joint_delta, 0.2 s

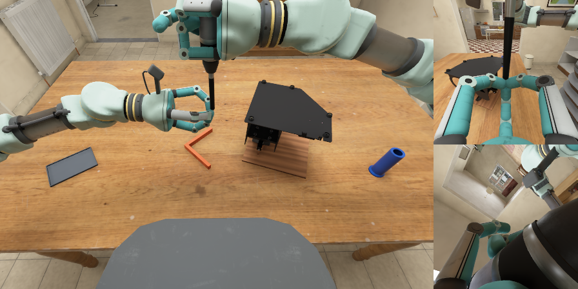R joints 90 36 -72 117 -59 21 48, 426 85 472, 0 100 -1, -99 0 -16, 2, tips 0 0 136, -4 -3 82, 14 -16 79. L joints 71 49 -78 115 -39 31 -140, 442 2 289, 0 -99 -10, -86 -5 50, 0, tips 0 8 132, 6 -4 131, -7 -4 131. Torso joints 323. Base. Camera 103 0 593, 63 -1 -77, -1 -100 0

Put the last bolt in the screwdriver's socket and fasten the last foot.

R501498494500497498501502t500500500i513521441m465518442 Lt500498499i496502497m503502498 B500500500
